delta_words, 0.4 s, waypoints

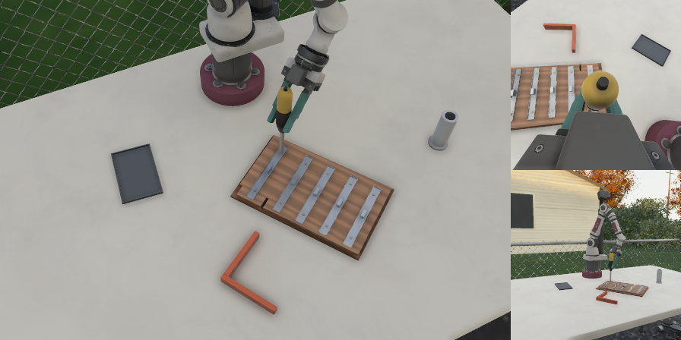R 55 928 755, -40 78 -48, -77 -1 64, 33. Camera 1071, 0 83 56, 100 0 0

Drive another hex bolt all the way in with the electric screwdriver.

R down 5 away 1 tipright 1 close 33
